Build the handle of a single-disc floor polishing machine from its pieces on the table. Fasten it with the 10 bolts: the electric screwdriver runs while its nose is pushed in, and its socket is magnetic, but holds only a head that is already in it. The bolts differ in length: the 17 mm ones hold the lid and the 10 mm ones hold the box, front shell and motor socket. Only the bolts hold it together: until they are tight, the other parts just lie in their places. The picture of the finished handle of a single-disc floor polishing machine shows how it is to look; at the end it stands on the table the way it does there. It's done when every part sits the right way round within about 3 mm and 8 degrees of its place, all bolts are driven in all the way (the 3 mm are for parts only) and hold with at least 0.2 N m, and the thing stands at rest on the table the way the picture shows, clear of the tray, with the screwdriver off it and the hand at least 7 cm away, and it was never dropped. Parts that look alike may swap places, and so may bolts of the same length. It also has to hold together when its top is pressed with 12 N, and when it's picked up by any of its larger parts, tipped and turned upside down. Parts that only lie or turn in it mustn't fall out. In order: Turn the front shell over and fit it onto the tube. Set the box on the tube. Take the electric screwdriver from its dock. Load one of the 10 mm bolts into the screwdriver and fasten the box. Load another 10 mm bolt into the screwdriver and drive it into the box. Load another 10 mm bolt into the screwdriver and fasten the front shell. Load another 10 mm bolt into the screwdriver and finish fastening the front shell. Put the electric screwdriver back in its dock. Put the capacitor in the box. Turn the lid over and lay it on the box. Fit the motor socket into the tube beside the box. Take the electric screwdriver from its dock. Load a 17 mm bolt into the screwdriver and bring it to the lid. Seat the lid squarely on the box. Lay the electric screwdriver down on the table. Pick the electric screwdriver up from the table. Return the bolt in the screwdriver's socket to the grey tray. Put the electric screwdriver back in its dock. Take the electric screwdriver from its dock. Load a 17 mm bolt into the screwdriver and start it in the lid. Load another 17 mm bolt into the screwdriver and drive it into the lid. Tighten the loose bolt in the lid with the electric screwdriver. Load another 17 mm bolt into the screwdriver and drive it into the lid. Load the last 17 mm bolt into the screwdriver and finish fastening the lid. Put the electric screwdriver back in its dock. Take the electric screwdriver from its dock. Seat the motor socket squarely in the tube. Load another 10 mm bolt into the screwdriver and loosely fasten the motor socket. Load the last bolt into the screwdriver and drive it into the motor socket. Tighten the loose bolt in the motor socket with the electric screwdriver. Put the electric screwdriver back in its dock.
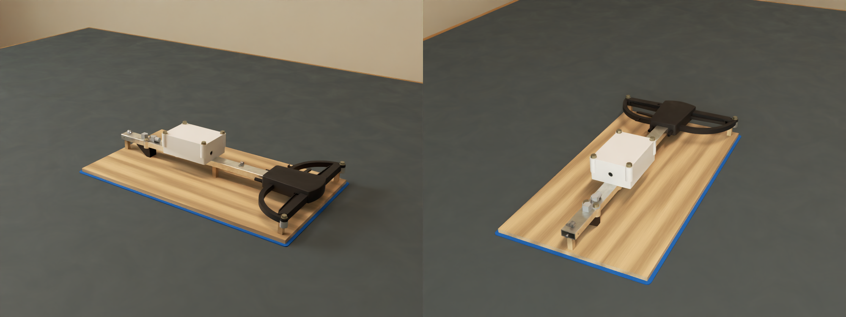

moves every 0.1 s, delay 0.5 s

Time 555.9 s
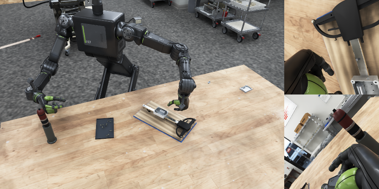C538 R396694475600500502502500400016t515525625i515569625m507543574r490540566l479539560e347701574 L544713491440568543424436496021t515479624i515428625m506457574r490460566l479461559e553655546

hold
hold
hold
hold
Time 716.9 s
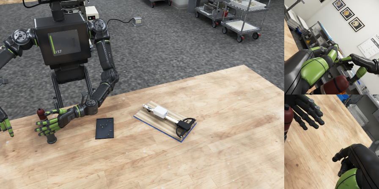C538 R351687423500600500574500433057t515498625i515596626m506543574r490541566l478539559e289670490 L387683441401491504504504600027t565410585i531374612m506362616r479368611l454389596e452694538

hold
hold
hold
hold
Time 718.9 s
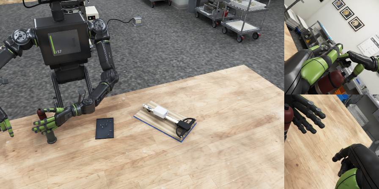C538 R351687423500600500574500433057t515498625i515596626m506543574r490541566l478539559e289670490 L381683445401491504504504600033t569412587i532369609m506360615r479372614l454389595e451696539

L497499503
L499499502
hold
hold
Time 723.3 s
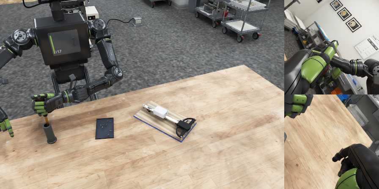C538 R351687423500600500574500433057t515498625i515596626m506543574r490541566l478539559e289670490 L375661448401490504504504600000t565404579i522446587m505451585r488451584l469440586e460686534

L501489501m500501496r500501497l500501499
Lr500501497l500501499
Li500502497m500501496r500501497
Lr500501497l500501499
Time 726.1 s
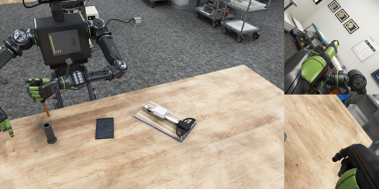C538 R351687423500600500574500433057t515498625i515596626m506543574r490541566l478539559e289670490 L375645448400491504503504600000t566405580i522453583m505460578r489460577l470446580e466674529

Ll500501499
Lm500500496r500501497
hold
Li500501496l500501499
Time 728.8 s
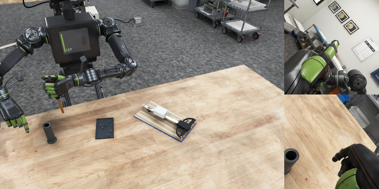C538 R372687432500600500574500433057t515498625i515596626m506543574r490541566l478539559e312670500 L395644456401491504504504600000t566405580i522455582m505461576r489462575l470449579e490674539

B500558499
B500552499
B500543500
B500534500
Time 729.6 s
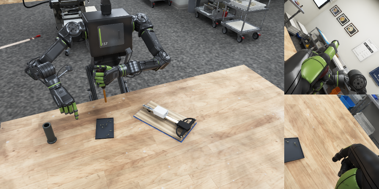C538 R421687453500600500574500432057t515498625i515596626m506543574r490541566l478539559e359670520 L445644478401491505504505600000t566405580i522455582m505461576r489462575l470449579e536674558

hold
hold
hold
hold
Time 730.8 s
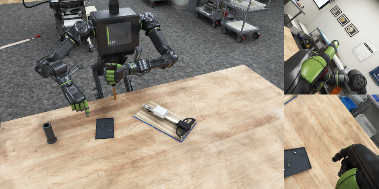C538 R426687455500600500574500432057t515498625i515596626m506543574r490541566l478539559e364670523 L450645480401491505504504600000t566405580i522455582m505461576r489462575l470449579e542674560

Rt500492498i500507498
hold
Rt500496499
hold
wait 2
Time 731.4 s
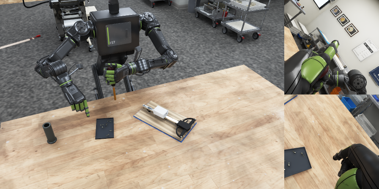C538 R426687455500600500574500432065t515492624i515601625m506543574r490541566l478539559e364670523 L450644480401491505504504600000t566405580i522455582m505461576r489462575l470449579e542674561

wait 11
R502500502500501500500t500505502i500498501 L503499502500499500500
R504503503500503500500 L510499503500497500500
R507508505500505500500t500513501i500492500 L519501503500494500500
R509511506500508500500t500513499i500488499 L527501504499491499500
R510513506500510500500t500510497i500489495 L531503505499490499500
R512515507499510500500t500508493i500487486 L533502506499489500500e541450510
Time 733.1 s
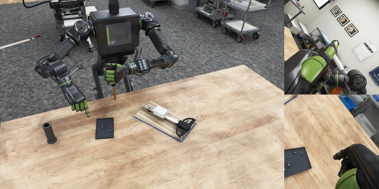C538 R426687455500600500573500432069t515489623i515603625m506543574r490541566l478539559e365670523 L450645480401491504504504600000t566405580i522455582m505461576r489462575l470449579e542674561

R514519508499512500500t501511486i501488484 L540502505500487500500
R515522510500514500500t501510485i502490488 L549502504500484500500
R516523510500515501500t501511489i502490495 L553503505500482500500m500500496
R517523510500515501500t501511495i501490499 L555504507500482500500i500501496
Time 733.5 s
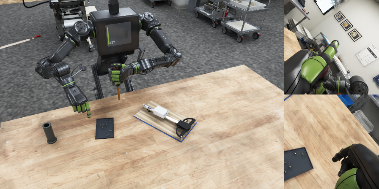C538 R430692457500600500565500424047t515504623i515589624m506543574r490541566l478539559e365673524 L461646480401491492492505600000t566405580i522455582m505461576r489462575l470449579e554668565

R513521508500512500500t501511499i501488500 L555504506500481499500r500500497
R508518505500507500500t501509500i501489501 L553505505500481499500m500500496
R504513503500504500500i501495500 L550504505499482499500
R502507502t500505500i500496500 L549504505499483499500e512496521
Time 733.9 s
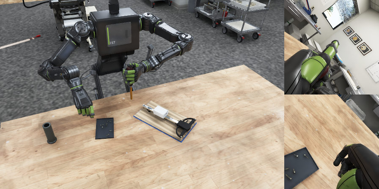C538 R435700460501600500552500414029t516515609i516575608m506543574r490541566l478539559e368679526 L477648481404490474473505596000t566405580i522455582m505461576r489462575l470449579e569645573

R501503501t500506500e501501501 L539503504500487499500r500500497l500501499
Rt500498499i501495498r500500499 L526501503500491499500m500500496
Rt501504496i502490495m500500497r500500497l501500498 L513503501501495500500
Rt501509494i502488493
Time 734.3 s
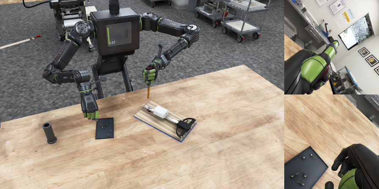C538 R440709462500600500538500408009t517528607i518561608m506543574r490541566l478539559e371684527 L501650482415490448447504585000t567405580i522455582m505461576r489462574l470449579e577641584

Rt501509496i502493496m500500497r500500497l501500497 Lr500500497
Rt499496503i498508504m500500503r500500502l500500502
Rt499497504i498509505m500500502r500500502l500500502 Li500501496
Rm500500503
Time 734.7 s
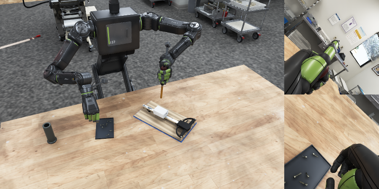C538 R440711462500600500537500407004t518532606i519557607m506543574r490541566l478539559e371684527 L517652483426490434433505574000t567405580i522455582m505462576r489463574l470449579e580641589

Rr500500501l500500501 Lm500500495
hold
hold
Lr500500497
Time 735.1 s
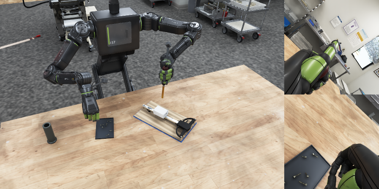C538 R440711462500600500537500407000t518536604i520554606m507543573r490540564l479539558e371684527 L517652483426490433433505574000t567405580i522455582m505462576r489463574l470449579e580641589

L500498502
hold
hold
hold
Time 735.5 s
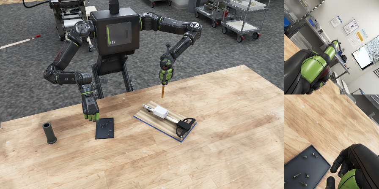C538 R440711462500600500537500407001t517535606i518559608m507543574r490540566l479539560e371684528 L517652483426490433433505574000t567405580i521456581m505462575r489463574l470450579e580641589

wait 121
R501500502500498500500
R504504504501494498500
R509510507504487496500t500499500i500501500
R514516509505480494500
R517521511506475492500
R517524512506474491500
R515523510505478492500
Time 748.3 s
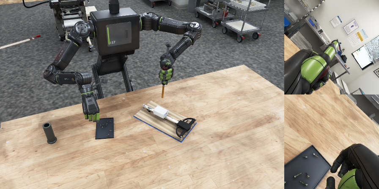C538 R441712463501600501541500409001t517535606i518559608m507543574r490540566l479539560e371684528 L517652483426490433433505574000t567405580i521456581m505462575r489463574l470450579e580641589

R510521507503485494500
R505518503501492496500
R502515502
R500510501500499500500
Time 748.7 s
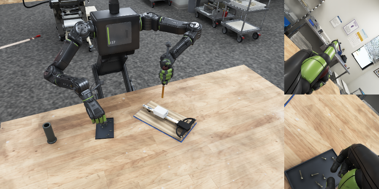C538 R449722468510599513572502431002t517534606i518560608m507543574r490540566l479539560e371686529 L517652483426490433433505574000t567405580i521456581m505462575r489463574l470450579e580641589

R499505501
R499503501
hold
Rt500499501
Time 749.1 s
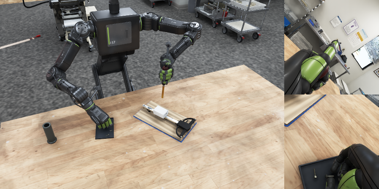C538 R451729469513598516579499439002t517534606i518560608m507543574r490540566l479539560e374689530 L517652483426490433433505574000t567405580i521456581m505462575r489463574l470450579e580641589

hold
Ri500501500
Rt500501501i500499500
Rt500501500
R500502502t500504499i500496499m500500497r500500498l500500498
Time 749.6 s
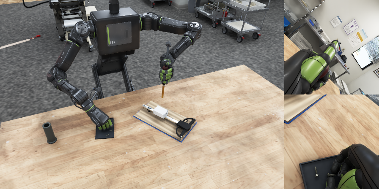C538 R451730469513598516580499439002t518535606i518559607m507543574r490540566l479539560e374689530 L517652483426490433433505574000t567405580i521456581m505462575r489463574l470450579e580641589

Rt500506498i501495498r500500497
Rm500500497r500500497l501500497
Ri500497499m500500497r500500497
Rt500502500i500498500m500500497r500500497l501500498
Ri500498500m500500497r500500497l500500498
Rt500502500i500497500m500500497r500500497l500500498
R499501501t500503499m500500497l500500498
Ri500496499m500500497r500501497l500501498
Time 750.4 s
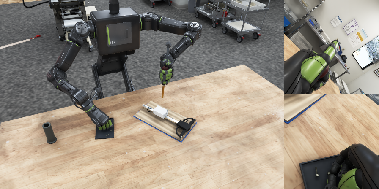C538 R451730469513598516580500439000t518540604i519555605m507543571r490540563l479539557e374689530 L517652483426490433433504574000t567405580i521456581m505462575r489463574l470450579e580641589

Ri501496499m500500497l500501498
Rt501504499m500501498
Rr500501499l500501499
R499500502m500501499
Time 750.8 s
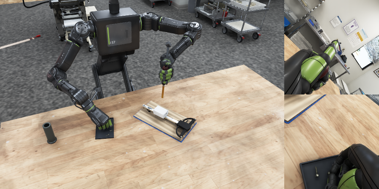C538 R451730469513598516580499439000t518540604i519554606m507543567r490540559l479539554e374689530 L517652483426490433433505574000t567405580i521456581m505462575r489463574l470450579e580641589

R500499502t500504498i500496498r499501499
R500497502t500505498i500495498r499501499l500501499
R499494502
R499491501
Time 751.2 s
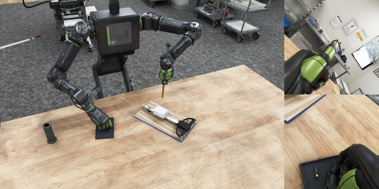C538 R451730469513598516579499439000t518540605i520554607m507544563r490541557l479541552e374689530 L517652483426490433433505574000t567405580i521456581m505462575r489463574l470450579e580641589

R499490501r500501500
hold
R500497501
Ri501495497
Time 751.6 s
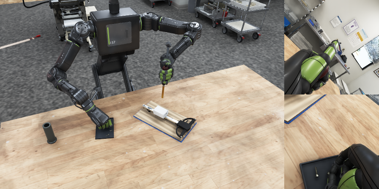C538 R451730469512598516579500439000t518541605i519553607m507545563r490542556l478542551e374689530 L517652483426490433433504574000t567405580i521456581m505462575r489463574l470450579e580641589

hold
hold
hold
hold
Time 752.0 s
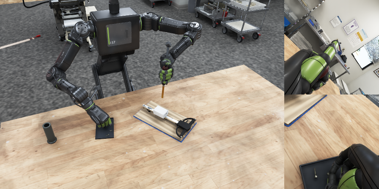C538 R451727469512598516579500439000t518541605i519553607m507545563r490543556l478542551e373688529 L517652483426490433433505574000t567405580i521456581m505462575r489463574l470450579e580641589

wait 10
R500496501 L498500499500500501500
R500491501 L495502496500500504500
R499480500500502500500 L491504491501500509500e492508486
R497469500500503501500 L487506487501501514500
R496458500500505501500 L483508484501502517500
R495452500500507502500 L482510482502502519500e482522476
R495446498499510503500 L481508481501502520500
R495445498498511503500 L481509481501502520500
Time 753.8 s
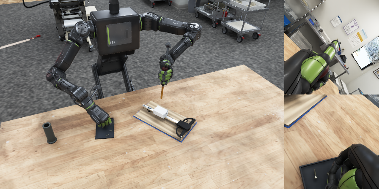C538 R451725469513598516579500439000t518541605i519553607m507545563r490543556l478542551e373686529 L516653482427487433433501574000t567405580i521456581m505462575r489463574l470450579e578643586

R493445497497514502500 L481509481501503519500
R492447497496517502500 L481510481500505519500e475524482
R492451497493520500500 L481510481500505519500
R492456497491523498500 L481510481500505519500
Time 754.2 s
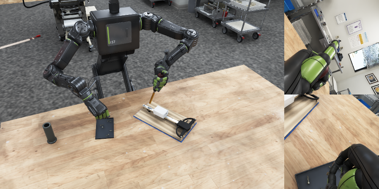C538 R449707469512598515573501432000t518541605i519553607m507545563r490543556l478542551e371680524 L509656474431469435437483576000t567405580i521456581m505462575r489463574l470450578e571653577

R493468497489524494500 L481510481500506519500r500500497e469522484
R495482495486524491500 L481509481499507519500
R497502496485523487500 L482508481499508518500
R500519498484520484500 L482508482499508517500e465509484
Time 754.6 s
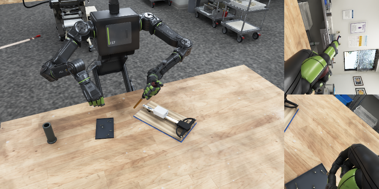C538 R446684466512599506556499417000t518541605i519553607m507545563r490543556l478542551e371672520 L501660465439449439449466579000t567405580i521456581m505462575r489463574l470450578e560664569

R502533502483516482500 L485506486499506514500
R503543506483513480500 L489503491499504509500
R504548509484510481500 L496501496500502505500
R506550509487507483500 L499499500500501502500
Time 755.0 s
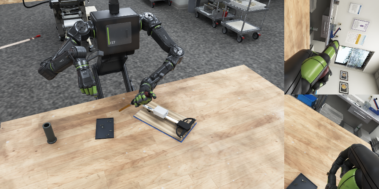C538 R443673463520596483523479405000t518541605i519553607m507545563r490543556l478542551e368674523 L493664456450433446469456584000t567405580i521456581m505462575r489463573l470450578e547673562

R508543508490504487500 L501498501
R510530506493502491500
R511515503496501495500e512515514
R509504500 L500498501500500501500
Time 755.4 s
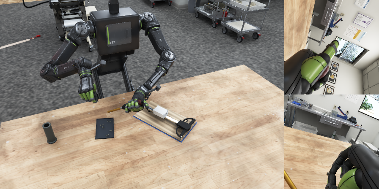C538 R444687463539581455492455411000t518541605i519553607m507545563r490543556l478542551e364692541 L487667450458423451484453587000t567405580i521456581m505462575r489463573l470450578e537674558

R506498500499500499500
hold
R501498501500500500500
hold
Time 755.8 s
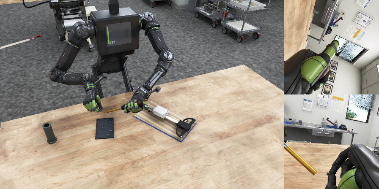C538 R449703465549566443478446419000t518541605i519553607m507545563r490543556l478542551e369704555 L488667450459423451484453587000t567405580i521456581m505462575r489463573l470450578e537674558

hold
hold
hold
hold
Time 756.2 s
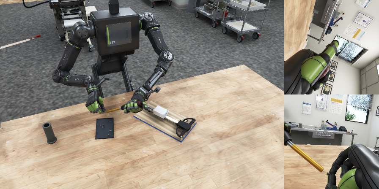C538 R450703465550565443478446419000t518541605i519553607m507545563r490543556l478542551e371704554 L487667450459423451485453587000t567405580i521456581m505462575r489463573l470450578e537674558

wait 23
R502498502
R506497503500501500500
R509496503501502499500
R507496502
R504497501
R502498501
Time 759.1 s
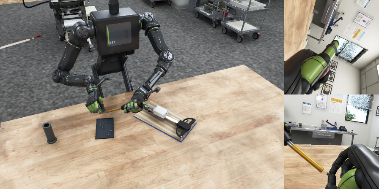C538 R451703465549565443477446419000t518541605i519553607m507545563r490543556l478542551e371704554 L487667450459423451485453587000t567405580i521456581m505462575r489463573l470450578e537674558

R502498501
R501498500
R500497499
R499497498
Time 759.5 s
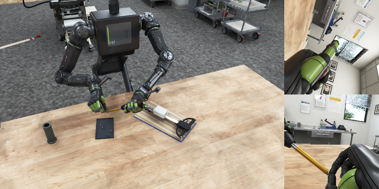C538 R453702465549566443476447419000t518541605i519553607m507545563r490543556l478542551e374706554 L488667450460423451485453587000t567405580i521456581m505462575r489463573l470450578e537674558

R499497498 Lr500500497
Ll501501499
Li500501496
hold
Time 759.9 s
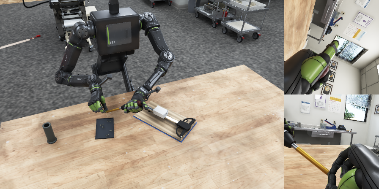C538 R453702464549566443476447419000t517541606i519553607m507545563r490543556l478542551e374706553 L487667450459423451485453587000t567405580i521456581m505462575r489463573l470450578e537674558

hold
hold
R501499501506497498500
R501499501514495496500
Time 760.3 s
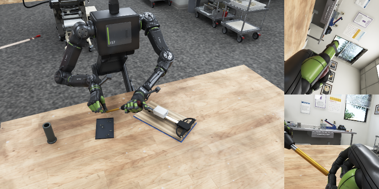C538 R453701464549566443476447419000t517541606i519553607m507545563r490543556l478542551e374705553 L487667450460422451485453587000t567405579i521456581m505462575r489463573l471450578e536674558

R500498500518494495500 Ll500501499
R500498500518493495500i501496497
R500498500518493495500
R500498501517494496500e490480481
R500498501511496497500
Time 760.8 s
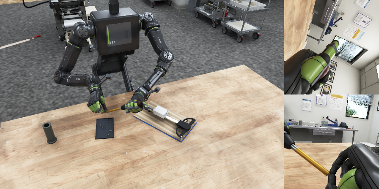C538 R453702464553569451477456413000t517541606i519553607m507545563r490543556l478542551e372703550 L487667450460422451485453587000t567405579i521456581m505462575r489463573l471450578e536674558

L501498502501501500500
Lr500500497
R501498501
hold
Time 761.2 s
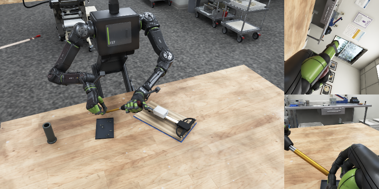C538 R454702464562575478484484403000t518540606i519553607m507545563r490543556l478542551e367695542 L487667450460422451485453587000t567405579i521456581m505462575r489463573l471450578e536674558

R501499501497504501500i501496498
R502499502492510503500t501504498
R502499504488514504500i501497498
R503499505485516503500i500497498
R503499504485515503500 Lm500500496
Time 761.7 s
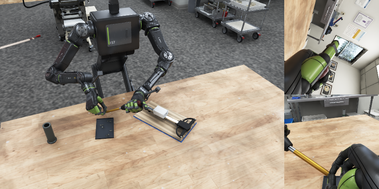C538 R454702465563575479485486402000t518540606i519553607m507545563r490543556l478542551e367694541 L488667450460422451485453587000t567405580i521456581m505462575r489464573l471451578e537674558

R502499504486513502500
R501499503490509501500
R499500502 Lm500500495
R498501501 Lr500500497
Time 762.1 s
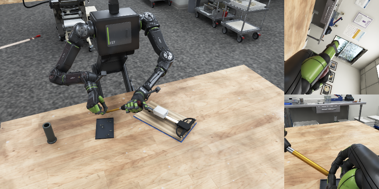C538 R454702464554572457469470410000t518540606i520553607m507545563r490543556l478542551e374702546 L488667450460423451485453587000t567405580i521456581m505462575r489464573l471451578e537674558

R497501502
hold
hold
R500499501 Lr500500497l500501499
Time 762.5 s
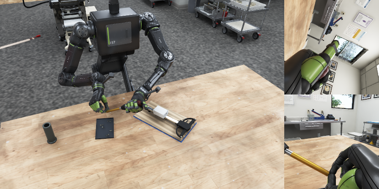C538 R454702465546566441458457420000t518540606i519553607m507545563r490543556l478542551e381708552 L487667450460423451485453587000t567405580i521456581m505463575r489464573l471451578e537674558

hold
hold
Li500501496
hold
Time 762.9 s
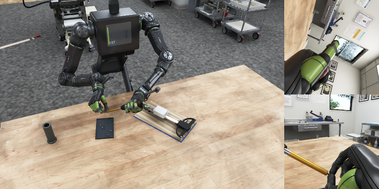C538 R453702465546566441458457420000t519540606i519553607m507545563r490543556l478542551e380708552 L487667450460423451485453587000t567405580i521456581m505463574r489464573l471451578e537674558

Ll500501499
Rt499504498
Lr500500497
hold
hold
